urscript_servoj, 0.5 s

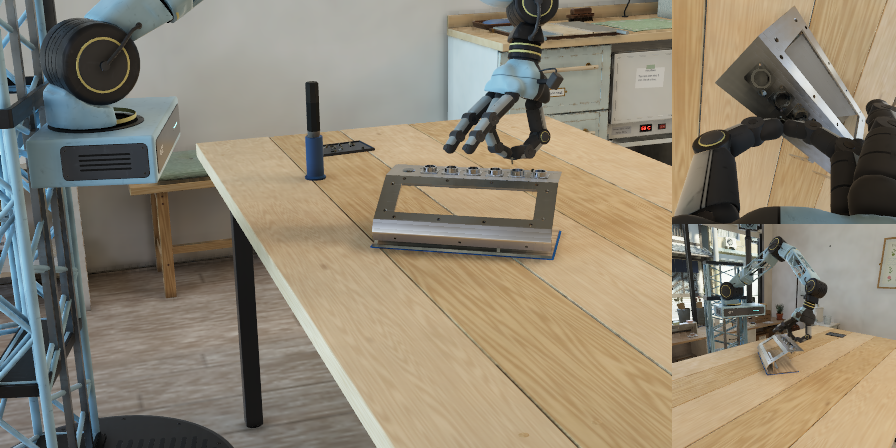R joints -30 53 -34 80 12 66 154, 786 57 135, -19 -28 -94, -88 -37 29, 0, tips 0 -13 157, 30 111 168, 0 8 160, -30 110 168. Torso joints 465. Camera 408 -1680 579, 3 95 -31, 100 -4 -3
servoj([-0.5221, 0.9218, -0.5880, 1.3990, 0.2137, 1.1483, 2.6942])
rq_move(255)
set_thumb([0.000, -0.013, 0.157])
set_index([0.030, 0.111, 0.168])
set_middle([0.000, 0.008, 0.160])
set_ring([-0.030, 0.110, 0.168])
set_torso([0.465])

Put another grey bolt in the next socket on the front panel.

servoj([-0.5166, 0.9266, -0.5871, 1.4138, 0.2158, 1.1273, 2.6872])
set_thumb([0.000, -0.011, 0.156])
set_middle([0.000, 0.006, 0.158])
set_ring([-0.030, 0.111, 0.167])
